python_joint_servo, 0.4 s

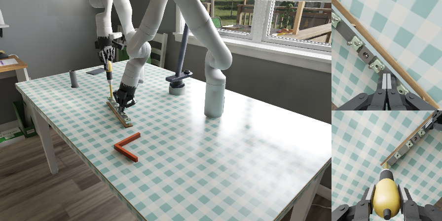R joints 2 19 -40 106 14 59 75, 378 -122 981, 1 1 -100, 85 53 1, 36. L joints 6 39 -32 122 61 11 63, 427 63 816, 18 -30 -94, -46 82 -35, 0. Camera 981 1032 1339, -59 -68 -44, -76 65 -1
right.servo_j([0.040, 0.337, -0.693, 1.842, 0.246, 1.036, 1.302])
right.gripper.move(0.036)
left.servo_j([0.101, 0.683, -0.563, 2.131, 1.056, 0.187, 1.097])
left.gripper.move(0.000)

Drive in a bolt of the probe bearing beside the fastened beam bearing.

right.servo_j([0.036, 0.335, -0.696, 1.824, 0.236, 1.061, 1.311])
right.gripper.move(0.026)
left.servo_j([0.148, 0.696, -0.499, 2.130, 1.083, 0.148, 1.065])
